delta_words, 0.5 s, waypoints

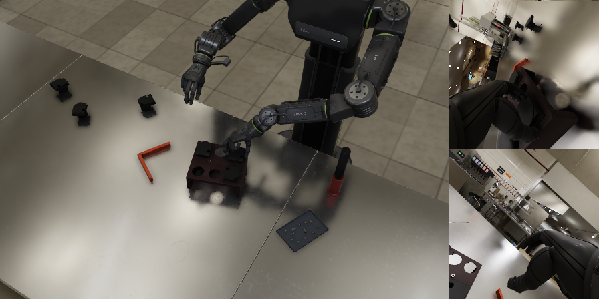R -108 1041 1102, -19 87 -46, -33 -50 -80, 56, tips 12 5 104, 20 74 105, 5 74 106, -9 34 55, -18 33 50. L 39 1239 1031, -11 94 -33, 98 4 -21, 55, tips 12 -6 104, 19 -74 105, 5 -72 105, -8 -34 52, -18 -33 47. Base. Camera 1326, 0 76 65, 100 0 0

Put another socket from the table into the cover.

R right 0 tipaway 0 open 1t500499500i500500500m500500500r500500500l500500500 L right 1 up 16 near 2 ccw 1 close 1t501500500i500503500m500500500r500500503l500500502 B500500500
